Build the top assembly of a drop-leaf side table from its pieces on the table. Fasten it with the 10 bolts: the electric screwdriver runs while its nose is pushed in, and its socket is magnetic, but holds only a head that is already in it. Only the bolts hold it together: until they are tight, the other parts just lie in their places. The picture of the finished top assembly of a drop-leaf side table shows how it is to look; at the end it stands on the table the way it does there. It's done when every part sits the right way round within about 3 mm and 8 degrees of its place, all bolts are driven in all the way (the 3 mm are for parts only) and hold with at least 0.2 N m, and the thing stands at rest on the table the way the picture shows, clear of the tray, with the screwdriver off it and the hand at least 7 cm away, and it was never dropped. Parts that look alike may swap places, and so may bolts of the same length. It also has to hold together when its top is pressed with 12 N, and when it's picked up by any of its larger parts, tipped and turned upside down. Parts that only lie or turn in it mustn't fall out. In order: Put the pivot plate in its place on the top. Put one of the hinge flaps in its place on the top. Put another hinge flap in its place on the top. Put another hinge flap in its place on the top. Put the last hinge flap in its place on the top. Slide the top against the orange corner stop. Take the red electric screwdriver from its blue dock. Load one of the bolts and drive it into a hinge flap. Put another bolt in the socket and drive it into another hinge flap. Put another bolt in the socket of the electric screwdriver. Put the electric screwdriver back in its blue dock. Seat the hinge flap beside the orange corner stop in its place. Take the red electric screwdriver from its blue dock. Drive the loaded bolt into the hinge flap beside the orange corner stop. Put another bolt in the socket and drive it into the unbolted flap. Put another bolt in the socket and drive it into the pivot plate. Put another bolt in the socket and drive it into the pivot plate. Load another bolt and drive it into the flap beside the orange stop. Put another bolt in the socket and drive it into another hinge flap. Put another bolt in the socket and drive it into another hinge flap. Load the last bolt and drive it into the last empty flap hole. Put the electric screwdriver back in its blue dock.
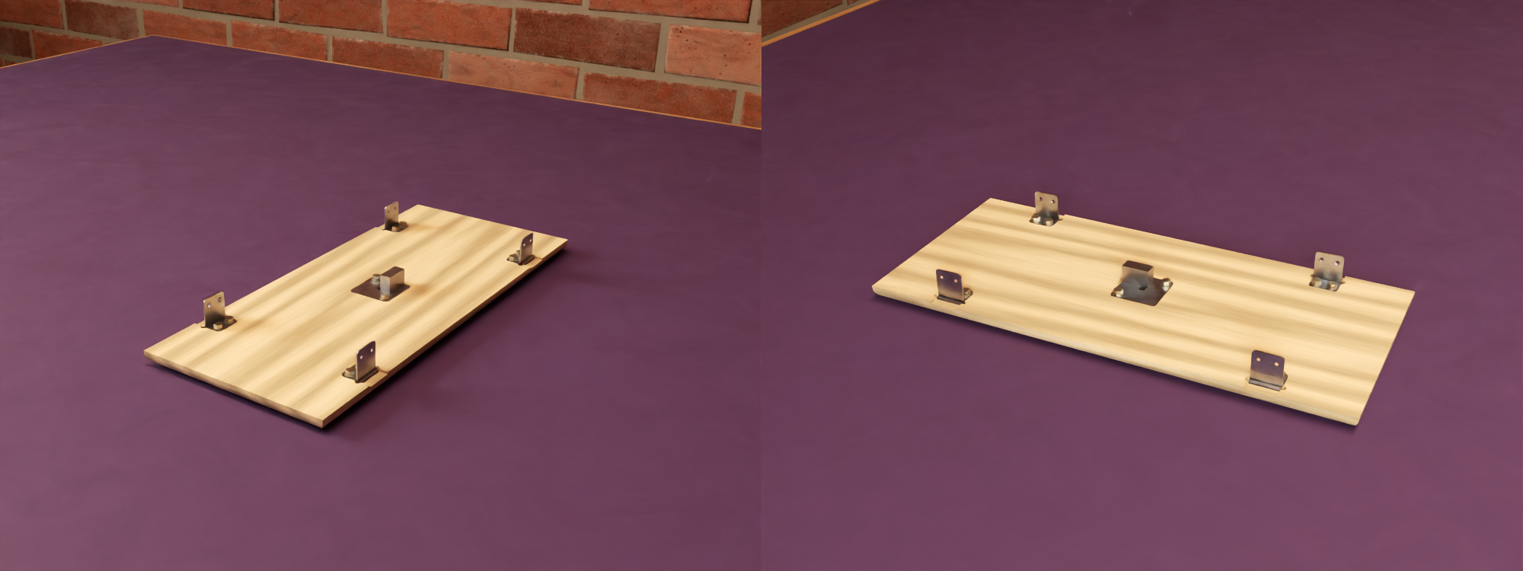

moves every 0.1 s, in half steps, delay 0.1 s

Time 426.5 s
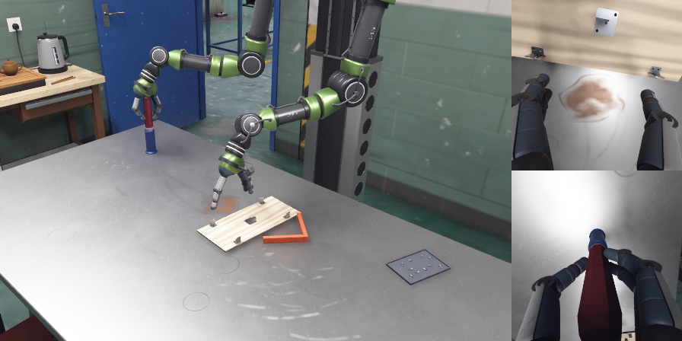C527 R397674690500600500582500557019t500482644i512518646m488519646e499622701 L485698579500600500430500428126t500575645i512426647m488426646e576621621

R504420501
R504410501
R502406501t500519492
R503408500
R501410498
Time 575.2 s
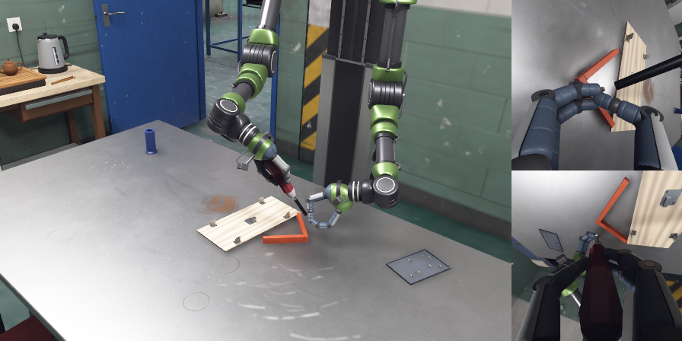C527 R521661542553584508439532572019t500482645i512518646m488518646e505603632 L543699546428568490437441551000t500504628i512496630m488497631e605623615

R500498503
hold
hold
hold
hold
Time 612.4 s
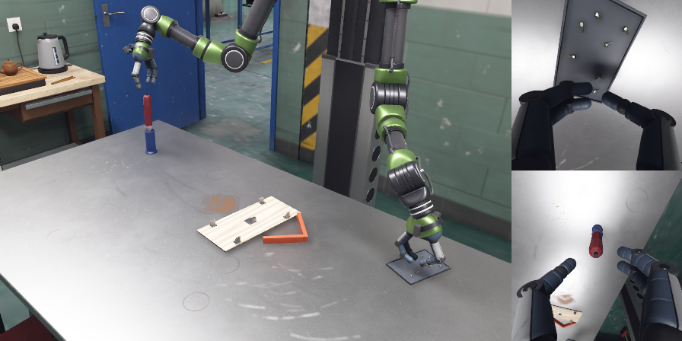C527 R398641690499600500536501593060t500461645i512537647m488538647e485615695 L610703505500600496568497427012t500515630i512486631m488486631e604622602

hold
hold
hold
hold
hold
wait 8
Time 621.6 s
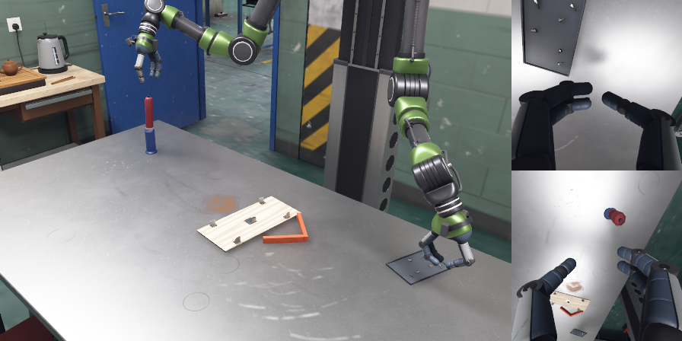C527 R406629671499600499536501593060t500461645i512538647m488538647e494603675 L619690486500600496568497427012t500515630i512486631m488486631e612610582

hold
hold
R499500510
hold
hold
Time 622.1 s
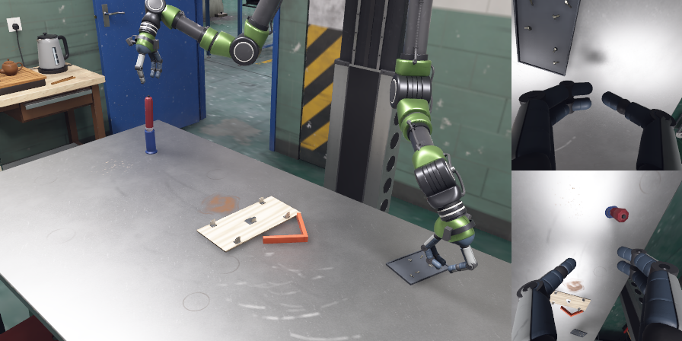C527 R407628670499600500536501593060t500461645i512538647m488538647e494603674 L619690484500600496568497427012t500515630i512486631m488486631e613610581

hold
hold
hold
hold
hold
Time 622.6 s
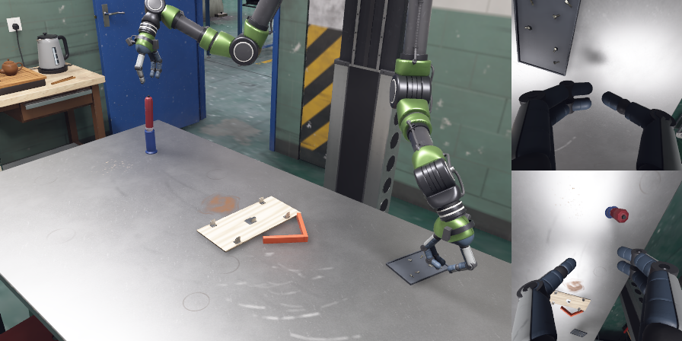C527 R407628669499600500536501593060t500461645i512538647m488538647e494603674 L619691484500600496568497427012t500515630i512486631m488486631e613610581

hold
hold
hold
hold
hold
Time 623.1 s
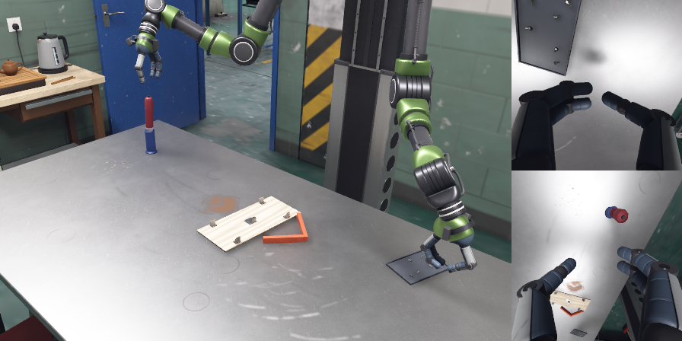C527 R407628669499600500536501593060t500461645i512538647m488538647e494603674 L619690484500600496568497427012t500515630i512486631m488486631e613610581

hold
hold
hold
hold
hold
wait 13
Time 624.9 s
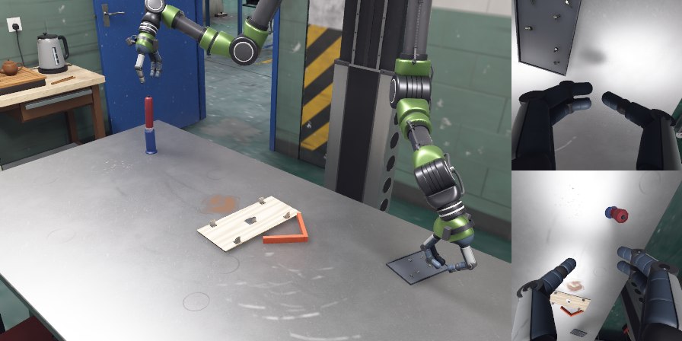C527 R407628669499600500536501593060t500461645i512538647m488538647e494603674 L619690484500600496568497427012t500515630i512486631m488486631e613610581

hold
hold
hold
hold
hold
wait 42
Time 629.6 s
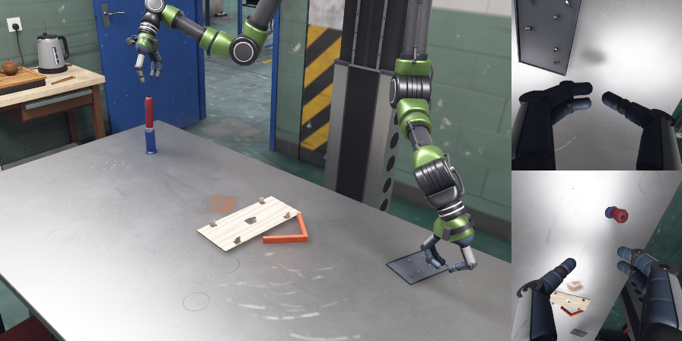C527 R407628669499600500536501593060t500461645i512538647m488538647e494603674 L619690484500600496568497427012t500515630i512486631m488486631e613610581

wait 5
R510502495497494503500t500502500i500498500m500498500
R526512482494482510500t500506500i500496500m500496500
R548524465489466517500t500510499i500492499m500492499
R570534449485452524500t500515497i500488498m500488498
R584542438485442530500t500499500i500499500m500499500
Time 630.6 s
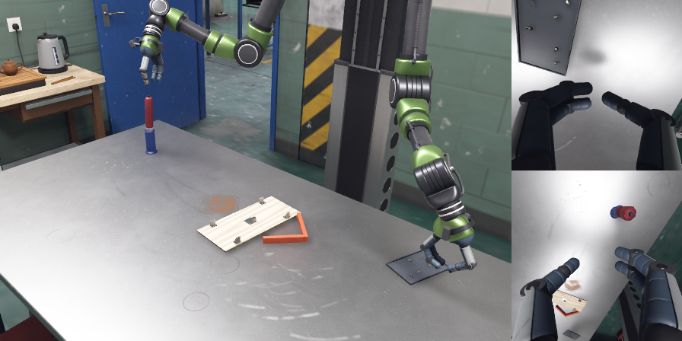C527 R411631666494600496525506597047t500468645i512532646m488532646e498605674 L619690484500600496568497427012t500515630i512486631m488486631e613610581

R594546430487436531500i500503501m500503501
R598550426488432532500t500494502i500504501m500504501
R597552423494430532500
R599554421497430531500t500502500i500498500m500498500
R599554421500430531500t500506499i500496499m500496499
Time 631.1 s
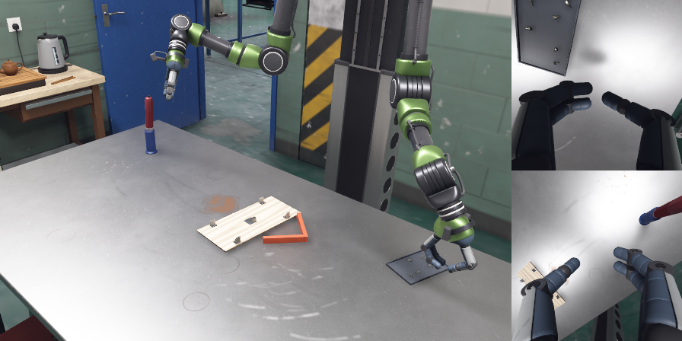C527 R429640652477596482479513597048t500467646i512532647m488532647e519610670 L619690484500600496568497427012t500515630i512486631m488486631e613610581

R599554421502432531500t500510498i500492499m500492499
R599552424505432531500t500514497i500489498m500489498
R599550424509432529500t500509498i500492499m500492499
R599552424512432529500t500495502i500503501m500503501
R597554423514434527500t500493503i500504502m500504502
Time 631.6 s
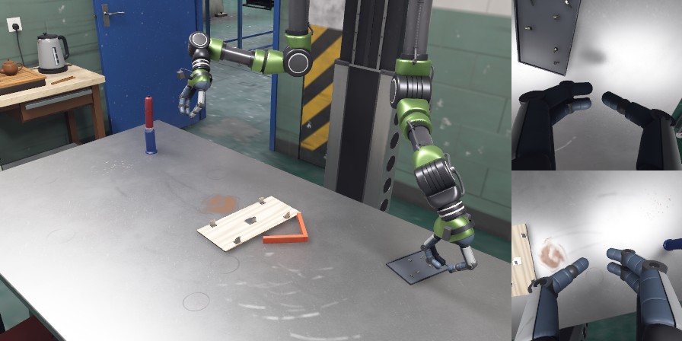C527 R448651636468591473435500576025t500480643i512522645m488522645e538611668 L619690484500600496568497427012t500515630i512486631m488486631e613610581

R596556424516434527500
R594554427518434526500t500499500i500500501m500500501
R592552429520434523500i500499500m500499500
R594550430522436521500t500502499i500498499m500498499
R596552427523436519500t500506499i500496499m500496499
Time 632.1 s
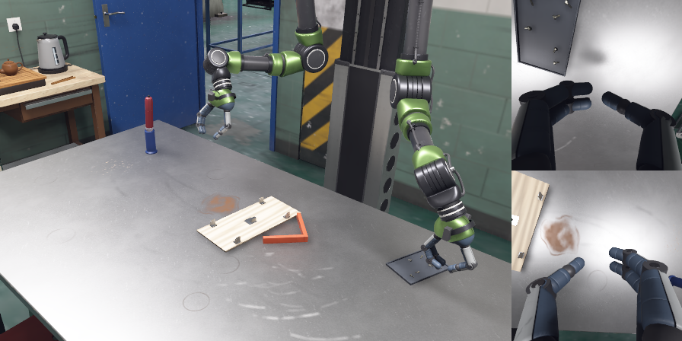C527 R467662621465588469410479539035t500473645i512526647m488526647e550609675 L619691484500600496568497427012t500515630i512486631m488486631e613610581

R598552426524436518500t500510497i500493498m500493498
R597552423527434515500t500515495i500488497m500488497
R596550421528434513500t500513496i500489497m500489497
R596550419528434511500t500509497i500491498m500491498
R596550419528432508500t500501501i500498500m500498500
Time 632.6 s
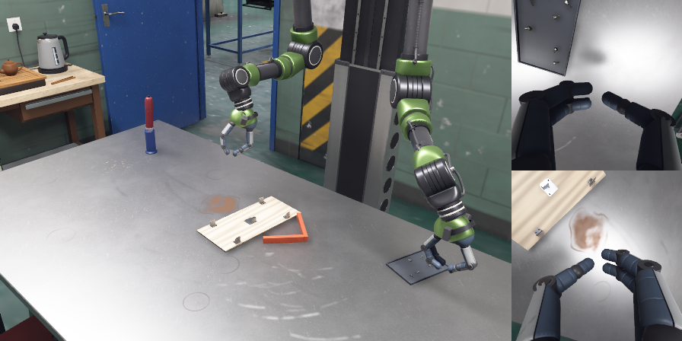C527 R486673605468590470407465492007t500489641i512514644m488514644e546609683 L619691484500600496568497427012t500515630i512486631m488486631e613610581

R597550420527432505500t500489505i500507503m500507503
R597550423530432502500t500490505i500507503m500506503
R595550423530432499500
R595550423529430496500t500499501i500501501
R595550423529430491500t500505498i500496499m500497499
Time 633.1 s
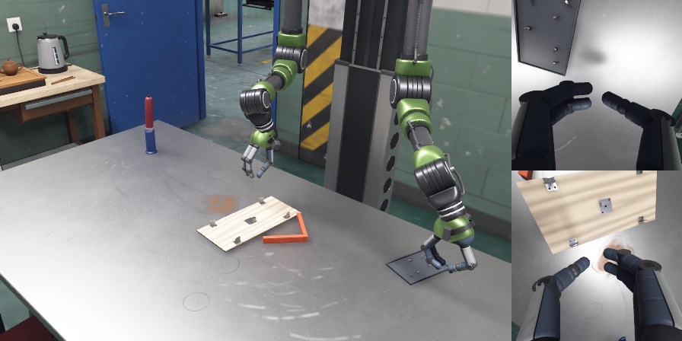C527 R505683590478595477423468444020t500481645i512518646m488518646e533611674 L619690484500600496568497427012t500515630i512486631m488486631e613610581

R593550422529430488500t500511496i500492498m500493498
R592550420529430485500t500516493i500487495m500487495
R585548425526436482500t500514494i500488496m500488496
R571544435524444481500t500508497i500493498m500493498
R557540451518456482500t500488506i500508504m500508504
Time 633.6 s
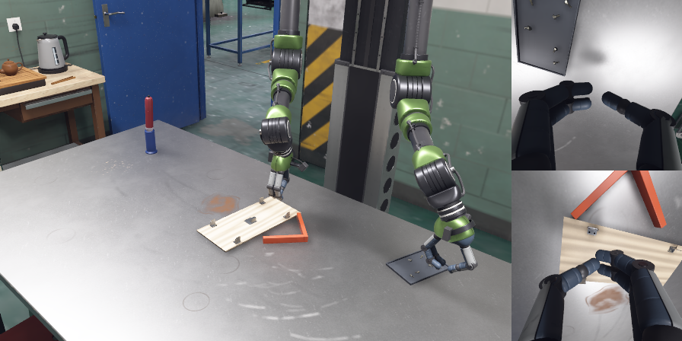C527 R523694574494599489457488411000t500497639i512506642m488506642e528609648 L619691484500600496568497427012t500515630i512486631m488486631e613610581

R539536470512470486500
R523528485508482491500
R511516496i500504501
hold
hold
